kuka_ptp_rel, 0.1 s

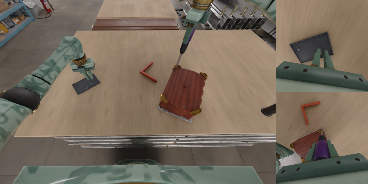R joints 112 23 -99 53 139 -114 14, 642 -227 265, 0 0 -100, 79 -61 0, 34. L joints 63 28 -43 64 90 -119 68, 603 294 45, 0 0 -100, 14 -99 0, 12. Torso joints 274. Base. Head 0 56. Camera 163 0 537, 56 0 -83, 0 -100 0

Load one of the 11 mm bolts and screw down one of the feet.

R: PTP_REL {A1 -0.07, A2 0.01, A3 0.00, A4 0.12, A5 -0.09, A6 0.12, A7 0.04}
R: GRIP(24.4)
